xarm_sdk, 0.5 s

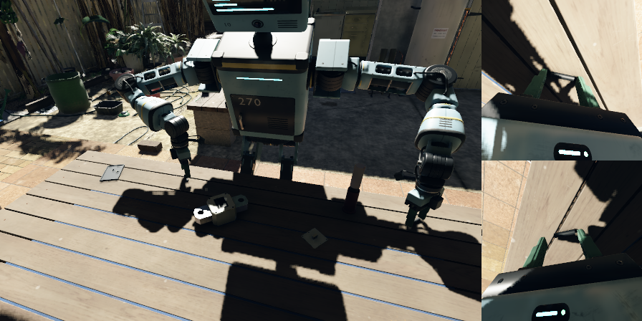R 310 -285 41, 0 1 -100, 75 66 1, 60. L 354 579 19, 4 4 -100, -70 72 0, 57. Base. Camera 1108 221 690, -79 -26 -55, -28 96 -4
right.set_servo_cartesian([309.6, -285.1, 40.8, 179.5, -0.4, 131.0])
right.set_gripper_position(463)
left.set_servo_cartesian([354.4, 579.1, 19.1, -179.9, 3.0, -135.9])
left.set_gripper_position(437)
base.move(0.0, 0.0, 0.0)

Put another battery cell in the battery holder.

right.set_servo_cartesian([309.5, -285.1, 40.8, 179.5, -0.3, 131.0])
left.set_servo_cartesian([354.1, 579.0, 19.3, -179.9, 3.1, -135.9])
left.set_gripper_position(258)
base.move(0.0, -0.1, 0.0)
